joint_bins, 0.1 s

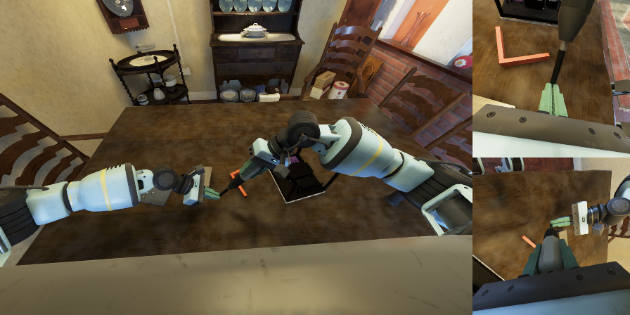R joints 78 40 -65 114 -96 71 -114, 426 -61 217, 1 57 -82, 0 82 57, 33. L joints 79 41 -94 100 98 -35 132, 426 55 68, -1 -71 -70, -100 0 0, 2. Torso joints 474. Base. Camera 145 -5 629, 64 -4 -77, -6 -100 0

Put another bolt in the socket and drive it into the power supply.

128 128 128 128 128 128 128 52 128 128 128 128 128 128 128 0 128 128 128 128
